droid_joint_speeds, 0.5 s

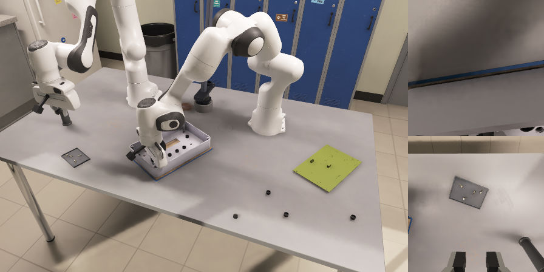R joints -48 4 43 133 -4 44 -2, 570 -398 219, 0 0 -100, 0 -100 0, 22. L joints 19 39 20 116 -25 30 20, 513 -20 30, 0 0 -100, -60 -80 0, 15. Camera 1345 541 880, -75 -30 -59, -37 93 -1

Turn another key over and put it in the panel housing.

[0.00, 0.00, 0.00, 0.00, 0.00, 0.00, 0.00, 0.72, -0.03, -0.09, 0.04, 0.03, 0.04, 0.05, -0.03, 0.62]
